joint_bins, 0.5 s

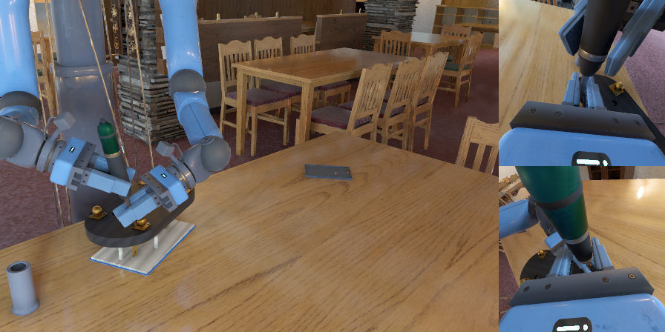R joints 15 1 102 64 -82 116, 527 -128 212, 45 80 -40, 83 -54 -14, 37. L joints -19 20 64 66 -72 94, 522 -135 137, -2 -91 -41, -100 0 4, 14. Torso joints 724. Base. Camera 1291 -403 573, -74 55 -38, 58 81 3

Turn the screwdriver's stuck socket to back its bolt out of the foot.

128 129 125 129 127 130 100 123 110 156 118 158 153 1 128 128 128 128
